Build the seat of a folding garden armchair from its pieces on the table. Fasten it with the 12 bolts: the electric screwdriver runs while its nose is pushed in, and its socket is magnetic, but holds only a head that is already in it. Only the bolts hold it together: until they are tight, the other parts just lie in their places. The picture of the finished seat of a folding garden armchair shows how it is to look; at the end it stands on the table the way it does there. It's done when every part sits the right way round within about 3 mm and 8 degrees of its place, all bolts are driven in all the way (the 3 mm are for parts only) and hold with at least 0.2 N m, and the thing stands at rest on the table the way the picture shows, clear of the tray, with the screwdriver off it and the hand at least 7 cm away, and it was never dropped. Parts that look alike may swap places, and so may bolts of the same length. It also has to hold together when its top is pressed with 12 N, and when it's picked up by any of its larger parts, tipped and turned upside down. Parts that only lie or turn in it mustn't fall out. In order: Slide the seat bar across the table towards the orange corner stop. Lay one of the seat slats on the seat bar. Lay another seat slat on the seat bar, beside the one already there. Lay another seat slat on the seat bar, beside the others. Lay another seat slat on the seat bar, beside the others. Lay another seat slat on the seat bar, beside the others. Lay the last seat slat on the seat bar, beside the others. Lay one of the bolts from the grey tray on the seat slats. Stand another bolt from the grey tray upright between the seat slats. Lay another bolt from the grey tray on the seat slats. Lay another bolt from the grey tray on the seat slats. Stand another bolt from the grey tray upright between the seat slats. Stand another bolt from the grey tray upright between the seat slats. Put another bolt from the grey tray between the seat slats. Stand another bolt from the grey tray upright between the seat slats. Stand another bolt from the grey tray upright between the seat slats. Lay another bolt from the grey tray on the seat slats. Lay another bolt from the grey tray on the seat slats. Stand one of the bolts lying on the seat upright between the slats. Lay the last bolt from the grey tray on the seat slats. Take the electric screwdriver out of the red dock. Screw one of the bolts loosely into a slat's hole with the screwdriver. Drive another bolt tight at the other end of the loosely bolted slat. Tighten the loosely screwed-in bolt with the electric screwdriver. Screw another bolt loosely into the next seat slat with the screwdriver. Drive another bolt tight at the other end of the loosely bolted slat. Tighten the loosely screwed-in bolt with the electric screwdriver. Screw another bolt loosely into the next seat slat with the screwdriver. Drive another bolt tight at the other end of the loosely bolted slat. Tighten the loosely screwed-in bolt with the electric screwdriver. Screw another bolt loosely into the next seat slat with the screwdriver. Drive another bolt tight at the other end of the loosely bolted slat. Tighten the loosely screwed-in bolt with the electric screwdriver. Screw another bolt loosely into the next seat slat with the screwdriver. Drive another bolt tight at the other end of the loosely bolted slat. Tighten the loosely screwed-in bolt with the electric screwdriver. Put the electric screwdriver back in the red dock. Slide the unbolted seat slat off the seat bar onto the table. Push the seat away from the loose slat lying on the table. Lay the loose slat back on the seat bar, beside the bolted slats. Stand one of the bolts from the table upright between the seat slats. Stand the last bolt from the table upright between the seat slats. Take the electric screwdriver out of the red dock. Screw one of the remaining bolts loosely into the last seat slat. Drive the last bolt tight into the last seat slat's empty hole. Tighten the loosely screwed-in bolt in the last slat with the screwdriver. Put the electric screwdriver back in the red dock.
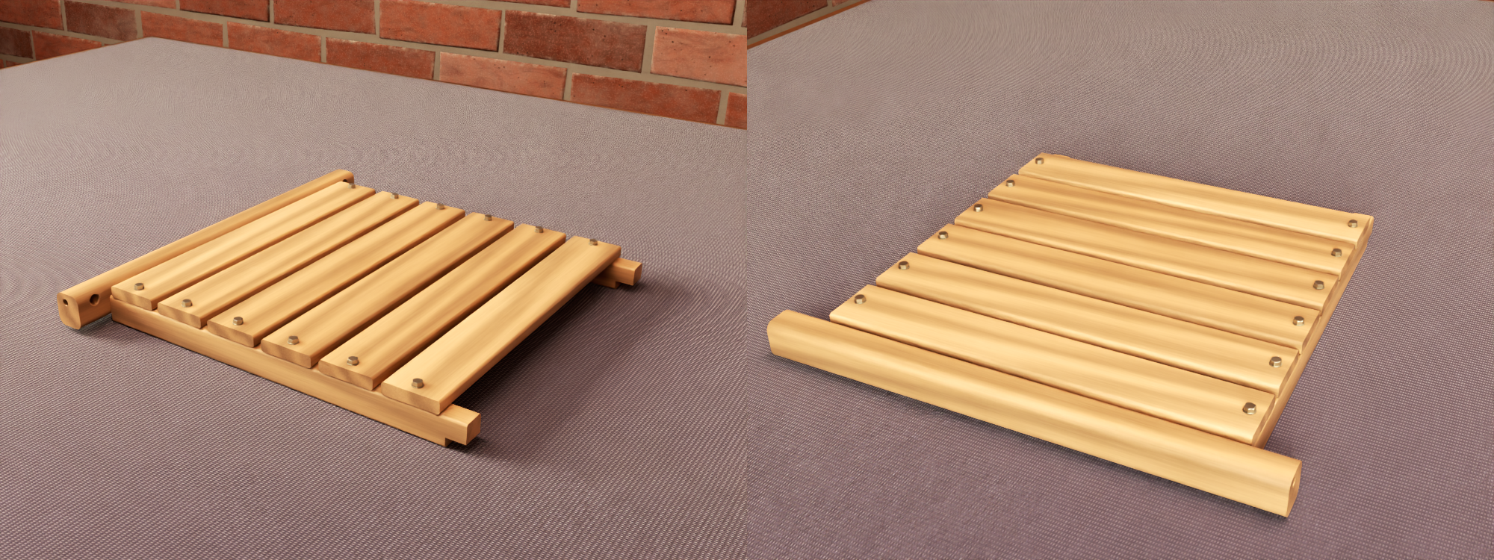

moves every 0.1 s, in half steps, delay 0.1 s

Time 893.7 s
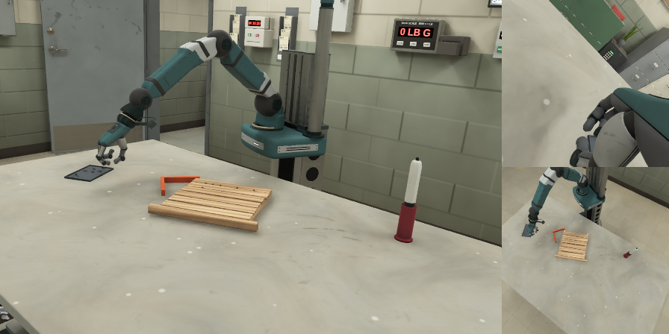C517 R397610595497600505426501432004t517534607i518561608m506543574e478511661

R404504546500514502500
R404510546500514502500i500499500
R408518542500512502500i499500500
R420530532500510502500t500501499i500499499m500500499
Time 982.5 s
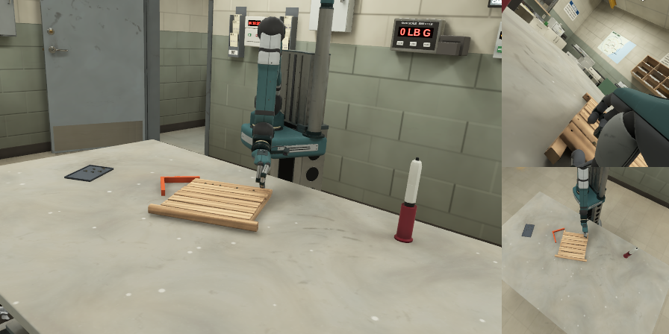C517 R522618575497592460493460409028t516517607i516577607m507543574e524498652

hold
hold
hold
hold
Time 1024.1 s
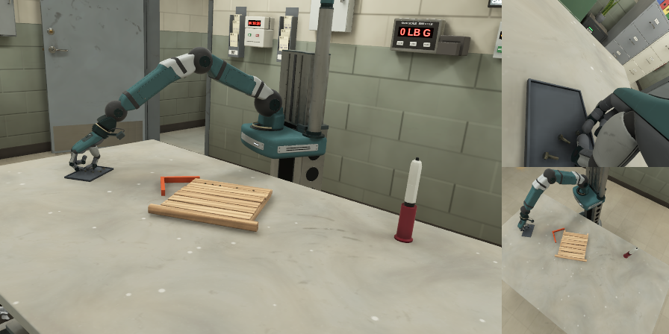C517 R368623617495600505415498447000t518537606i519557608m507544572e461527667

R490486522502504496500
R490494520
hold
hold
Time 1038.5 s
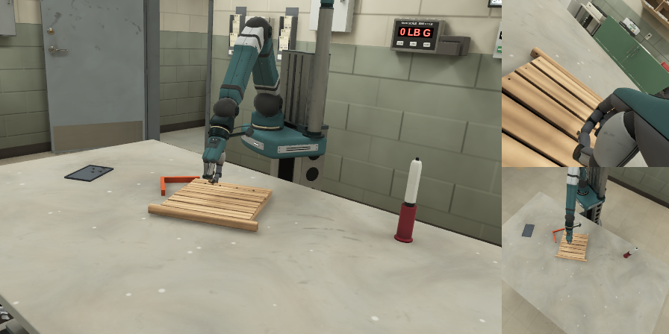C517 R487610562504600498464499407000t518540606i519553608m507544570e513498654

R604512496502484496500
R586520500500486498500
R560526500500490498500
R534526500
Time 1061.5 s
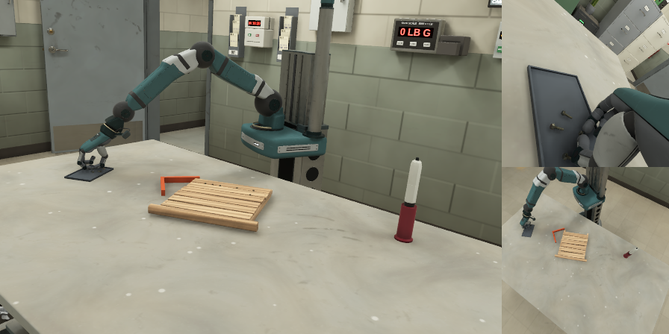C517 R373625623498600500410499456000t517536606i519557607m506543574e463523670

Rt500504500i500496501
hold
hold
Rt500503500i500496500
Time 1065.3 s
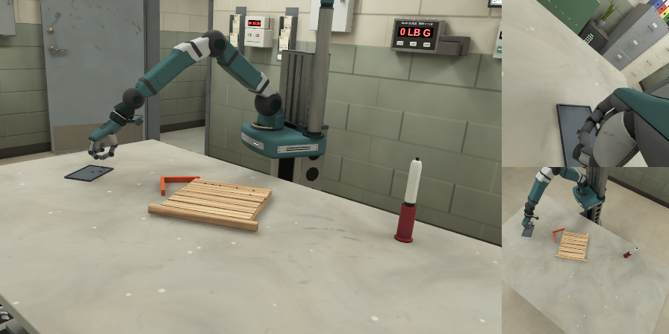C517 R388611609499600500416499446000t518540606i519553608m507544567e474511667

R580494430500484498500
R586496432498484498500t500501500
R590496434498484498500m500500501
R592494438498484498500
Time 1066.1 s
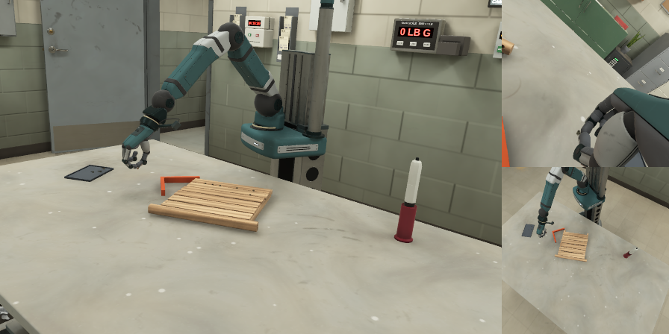C517 R425610583500600498431499428000t517540606i519553608m507544569e491504659

R594498456500484498500
R596500460500484498500
R598500462498484498500
R600500464500484498500
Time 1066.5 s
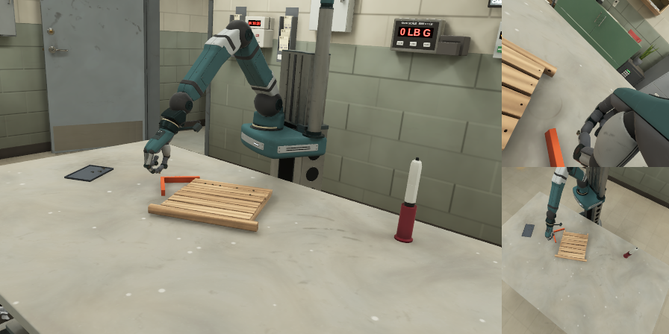C517 R442609576501600498439499421000t517540606i519553608m507544569e496502657

R600498466500484498500m500500501
R600498470500484498500
R600502476500484498500
R602504482500484498500
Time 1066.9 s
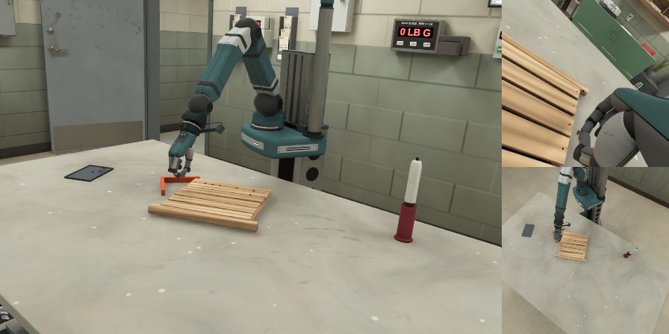C517 R462609569503600498449500414000t517540606i519553608m507544570e504500656

R604504486500484498500
R606504486500482498500
R608508484500482498500
R608508488500482498500
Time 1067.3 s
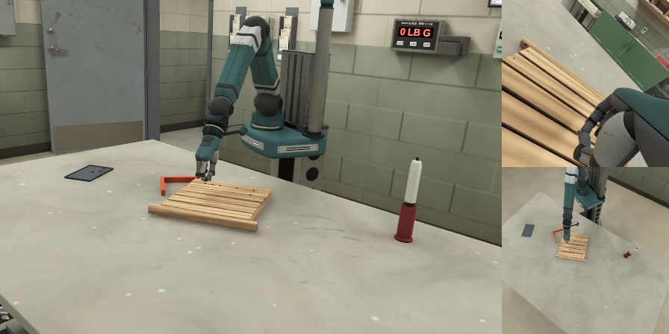C517 R482610566504600498460500409000t517540606i519553608m507544570e511498655

R602508492500484498500
R580518496500486498500
R552528496500492498500t501500500
R528530498500496498500
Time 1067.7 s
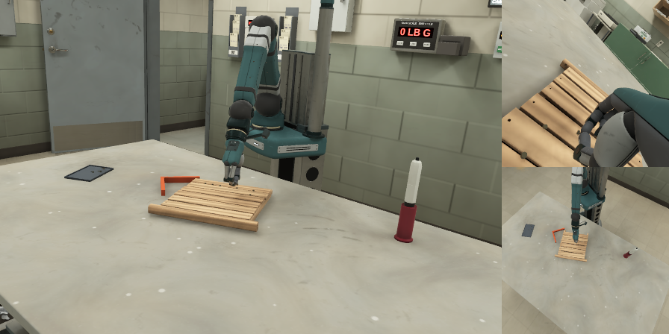C517 R501612565505600499471500404000t517540606i519553608m507544570e517497654

R512520500
R504514502
R502510500
hold
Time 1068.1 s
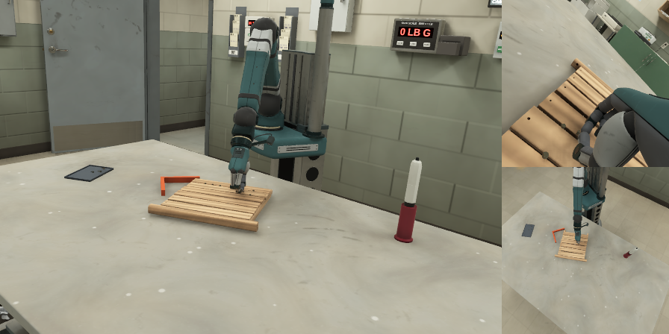C517 R505618564506600499472501404000t518540606i519553608m507544570e518499651

R500504500
hold
hold
hold
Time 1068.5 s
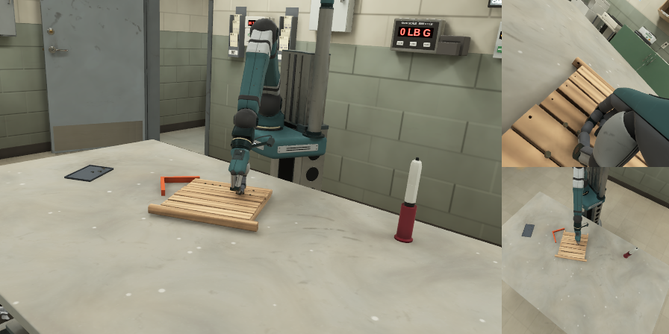C517 R505618564506600499472501404000t518540606i519553608m507544570e518500651

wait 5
Ri500501500
Rt500497500i500503500
Rt500495501i499505500
Rt500494500i499506500m500500501
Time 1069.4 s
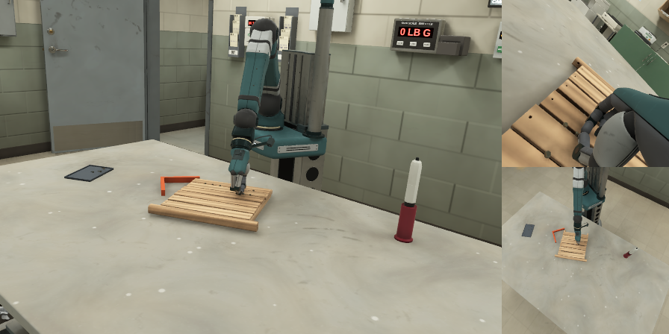C517 R505618564506600499472501404000t518539606i519555608m507544570e518500651

Ri499505500m500500502
hold
Rm500500502
Rm500500502
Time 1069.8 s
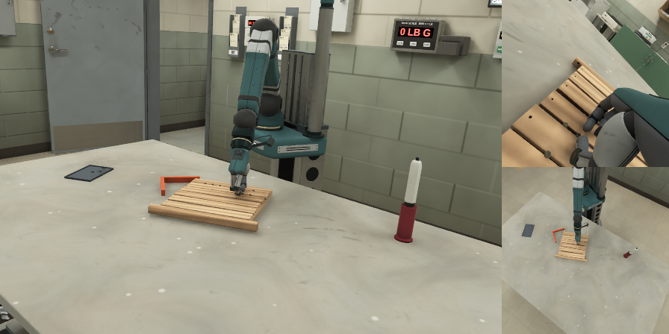C517 R505618564506600499472501404003t518534606i518560608m507544572e518500651

hold
R498486502
R492466502
R466462504500506500500
R432474504500512502500
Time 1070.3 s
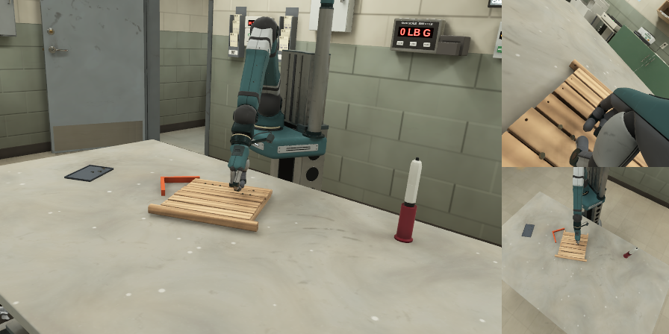C517 R504614565505600499472500404004t518534606i518561608m507544574e518498652

R406484506500516502500
R396488508500518502500
R394490512500518502500
R392494516502518502500
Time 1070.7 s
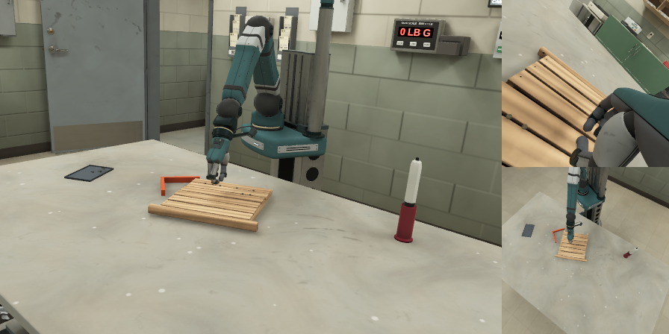C517 R483611566504600498459500409004t518534606i518561608m507544574e511498655

R392496520502518502500
R390496521500518502500
R394496524500516502500
R396494524500516502500
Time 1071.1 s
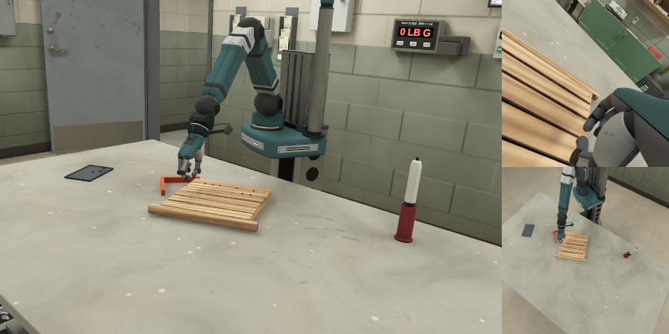C517 R464610569503600499449501414004t518534606i518561608m507544574e505499656

R400496528500516502500
R402496532502516502500
R400494536502516502500
R398494540500516502500
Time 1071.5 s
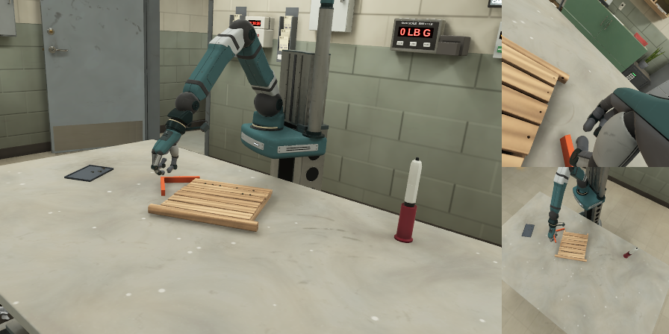C517 R441609576502600499438501421004t518534606i518561608m507544574e496502657

R398496544500516502500
R402498548502516502500
R404502554502516502500
R406506556500516502500
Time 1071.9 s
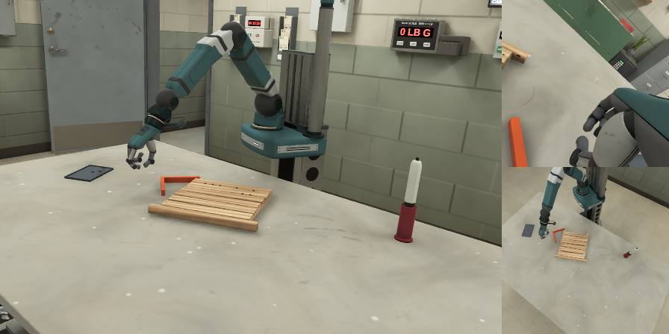C517 R424608583502600500431501428004t518534606i518561608m507544574e490504659

R410506558500516502500
R414506562502514502500
R416504568502514502500
R418502572502516502500
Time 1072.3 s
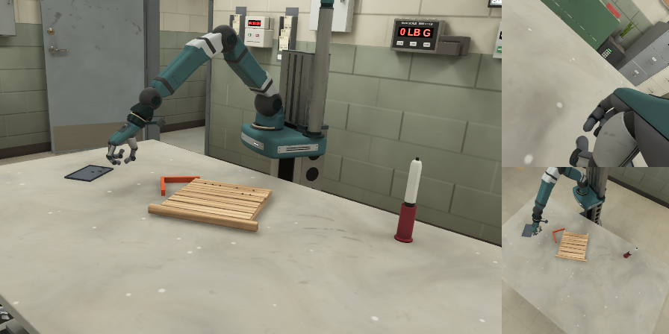C517 R406609595500600501423501436004t518534606i518561608m507544574e483507662

R418502570500516502500
R416502570502516502500
R418510564502514502500
R422516556502512502500
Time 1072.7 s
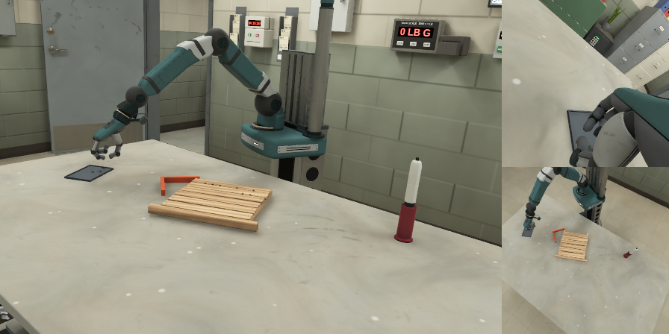C517 R389610609500600502416501445004t518534606i518561608m507544574e475510667

R432530546500510502500
R440538536500510502500
R454540524
R468534514500504500500
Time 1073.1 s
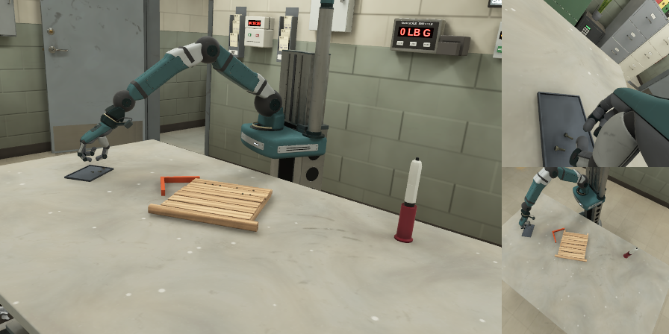C517 R375616617500600502413501451004t518534606i518561608m507544574e467518669

R482522510
hold
hold
hold
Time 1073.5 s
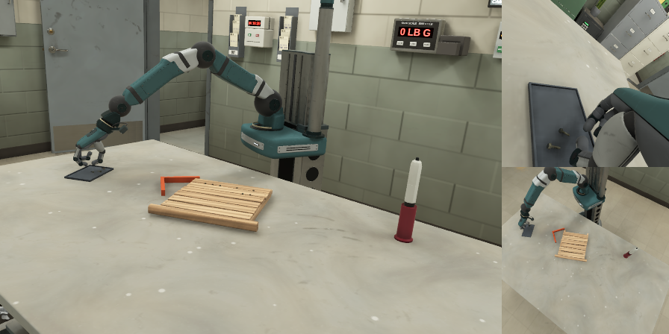C517 R372620619500600502412501453004t518534606i518561608m507544574e464522669

R500500500
Rt499502500i500497500
Rt500504498i501496498
Rt501511495i502490495m500500498
Rt502517490i503485490m500500497
Rt502515492i503487492m500500497
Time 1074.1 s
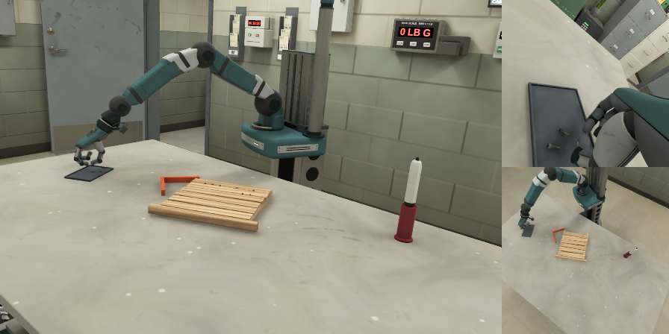C517 R372620619500600502412501453000t518540603i519554605m507544573e464522669

Rt501510495i501492496m500500497
Rt499494503i498505504m499500502
Rt499494503m499500504
Ri498505503
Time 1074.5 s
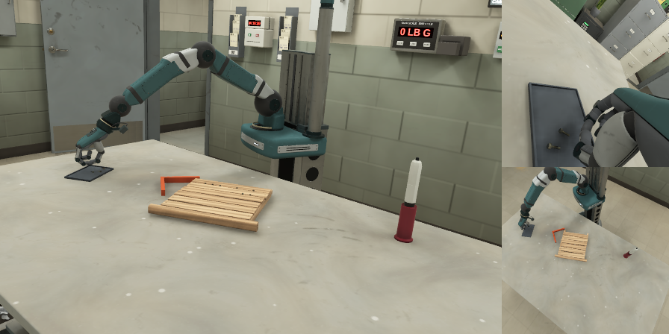C517 R372620619500600502412501453000t518542604i521553605m506544570e464522669

Ri499502501m500500502
hold
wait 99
R502504494500498502500
R510512482500494504500
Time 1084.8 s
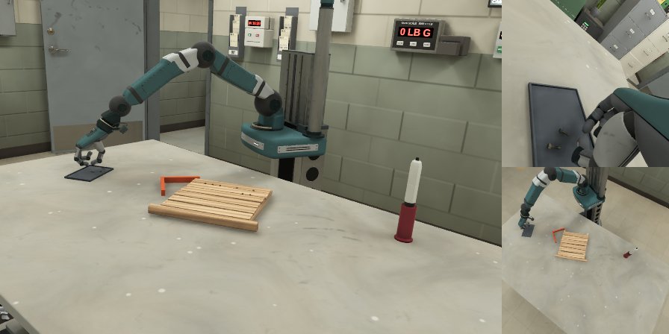C517 R372620619499600502412500453000t517536606i518558608m506544574e464522668

R514520476500494504500
R512520484500496502500
R506518494
R502512496
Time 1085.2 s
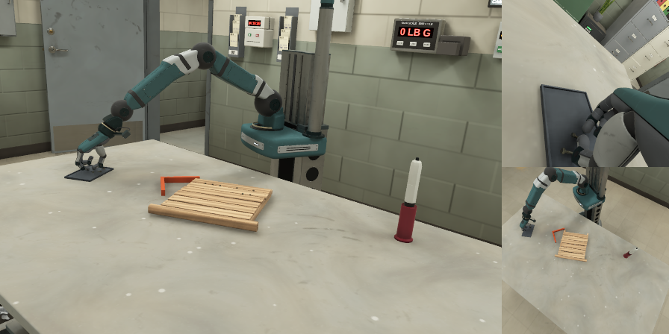C517 R374624615497600502414499450000t517536606i518558608m506544574e464523667

R502508498
hold
hold
hold
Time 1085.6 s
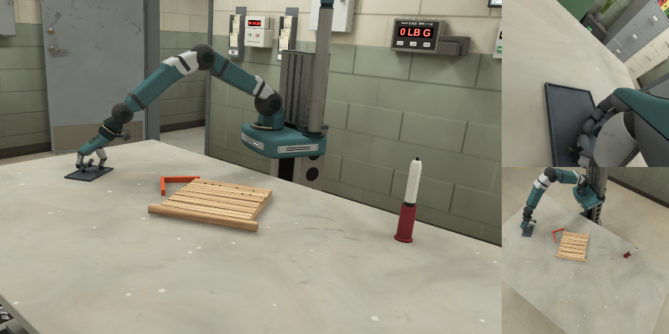C517 R374625615497600502414499449000t517536606i518557607m506544574e464524666

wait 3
R500504500
R500506500
R500510500
hold
Ri500501501
hold
hold
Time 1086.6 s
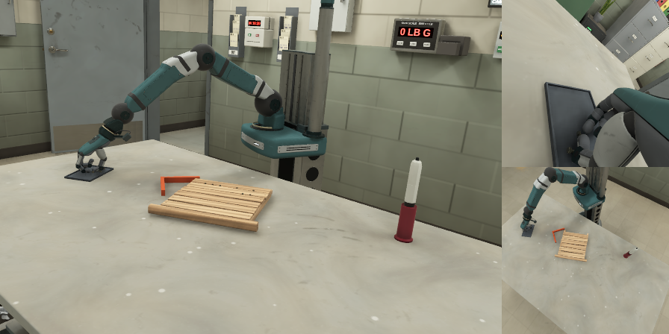C517 R374626615497600502414498449000t517537606i519557607m506544574e463525666

Rt500504501i500496502
Ri500496501
R500510500i500496501
Rt500504500i500496500
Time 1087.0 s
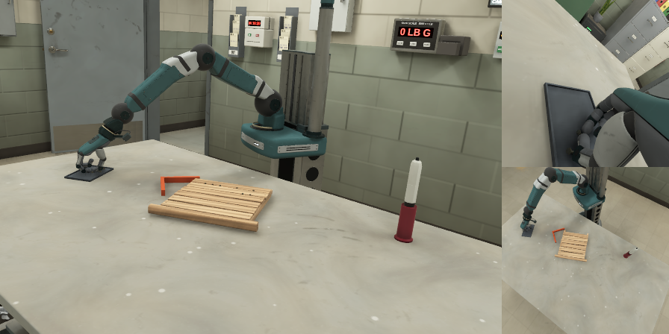C517 R374625615497600501414498449000t517539607i519555608m506544574e463525666

Rt500500499i500499500
Rt501502498i501497499m500500498
Rt501503497i501496498m500500497
Rt501504497m500500497
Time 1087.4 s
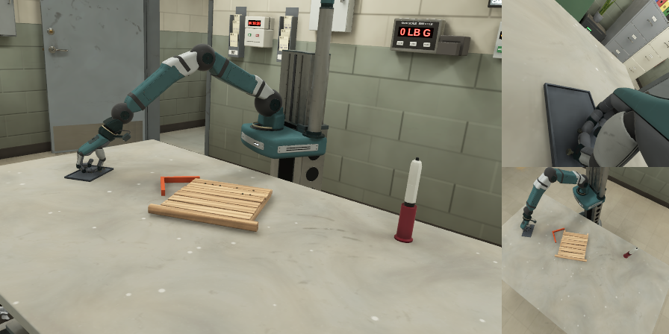C517 R374625615497600501414498449000t517540606i519554607m506543574e463525666

Rt500504498m500500497
Rm500500497
Rm500500497
Rm500500497
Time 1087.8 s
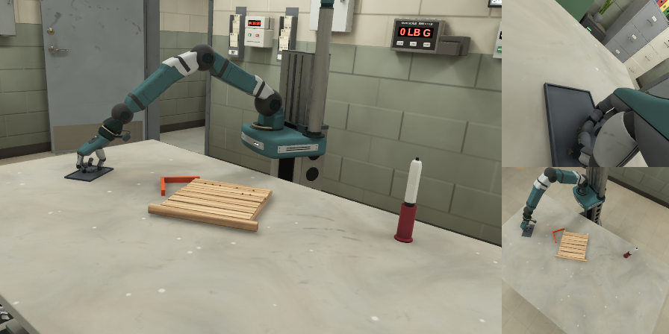C517 R374626615497600501414498449000t518540605i519553607m506544570e463525666

Rm500500497
Rm500500497
Rm500500497
Rm500500497
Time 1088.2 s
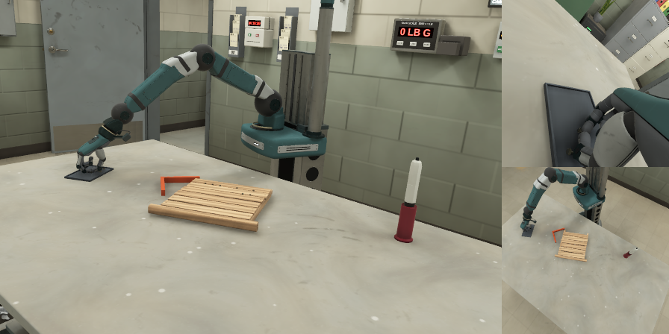C517 R374626615497600501414498449000t518540605i519553607m506544566e463525666

Rm500501498
R502508502
R502504502m500501499
R500500502
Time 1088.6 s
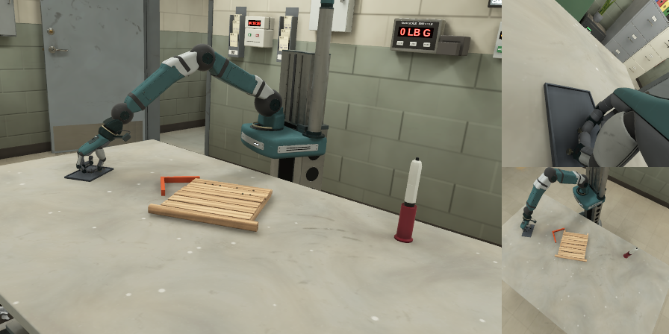C517 R374625615497600502414498449000t518540605i519554607m506545563e463525666

R498494502
R496490502
R498482502t500502499m500500501
R500478502t501503499m500500502
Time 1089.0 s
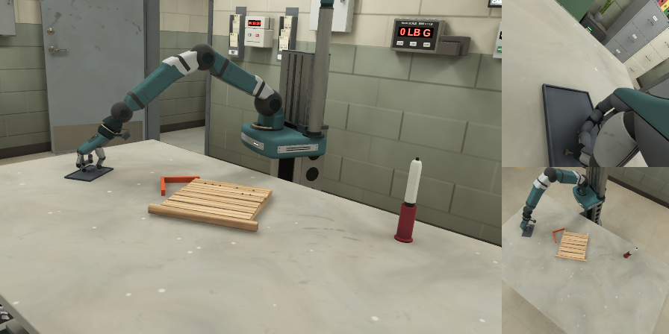C517 R374624615497600502414499449000t517541605i519553607m506545563e464524666

R500484500m500500501
R500494500t501504499i501496498
Rm500500499
hold
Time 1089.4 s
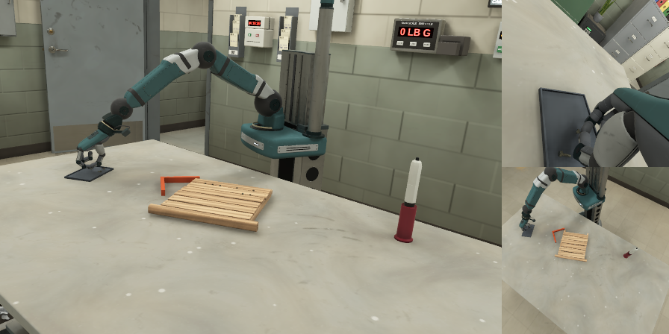C517 R374622615497600502414499449000t518541606i520553608m506545564e464523667

Ri500495497
hold
hold
R502492500t501502499i501496498
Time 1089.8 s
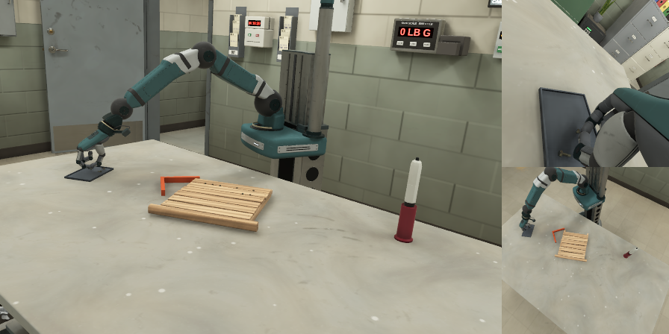C517 R374622615497600502414499449000t518541606i519553608m506545563e464523667

R504472500i501497498
R516456490500496500500t500501499m500500501
R540456472500492500500i500498498m500500502
R564468452500490500500t500501500m500499503
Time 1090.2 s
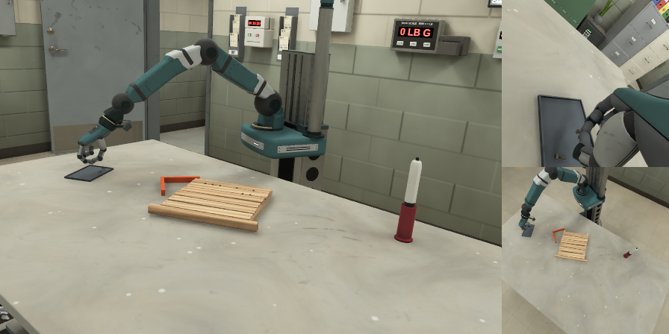C517 R376615614497600502415498448000t518541606i519553608m506545563e466520668

R582480442500488498500m500499503
R590488440500486498500i500498499m500499503
R590490442500484498500t500501500m500500503
R590490442500484498500t499500500
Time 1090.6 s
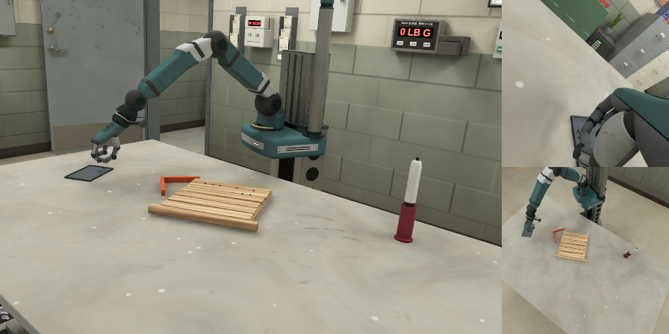C517 R393612602497600501420499440000t518541606i519553608m506543567e475512665

R588490440500484498500m500500502
R588492440498484498500
R590498444498484498500
R592502450500484498500t501500500i500499499
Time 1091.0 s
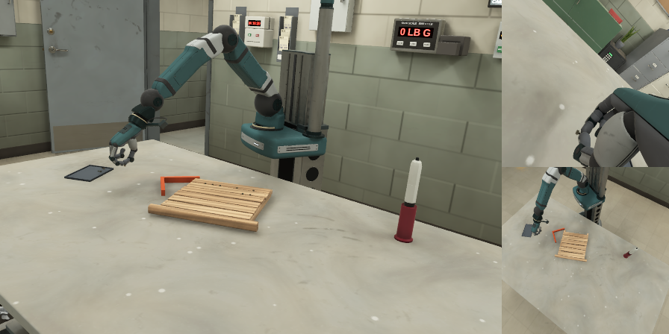C517 R411610591498600501427499431000t517540606i519553608m506543569e483507662

R592500452500484498500m500500501
R594500452500484498500
R598502454500484498500t500501499
R600504458500484498500
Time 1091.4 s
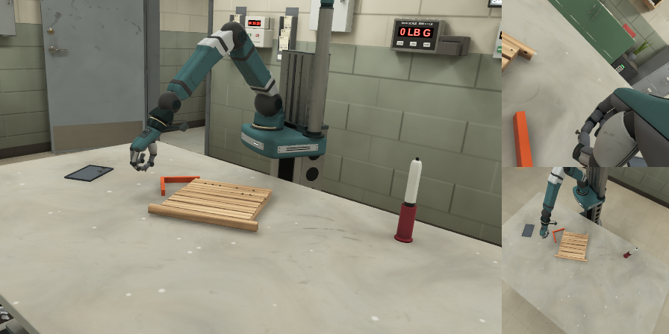C517 R429610582499600500436499423000t518540606i519553608m506543570e490504659

R602502462500482498500
R602500464500482498500
R604504468498482498500
R608506472498482498500
